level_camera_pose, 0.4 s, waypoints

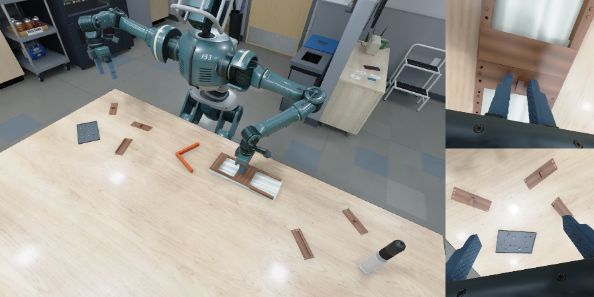R -489 592 1022, 16 98 -15, 74 -22 -64, 110. L 161 817 675, -1 100 0, -47 0 -88, 22. Base. Camera 1612, 6 71 70, 100 -9 0
R378648506516598485574478436110 L540704419499600500453500412022 B500500500

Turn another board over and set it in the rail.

R375663498526595480570468436110 L540704419500600500453500412022
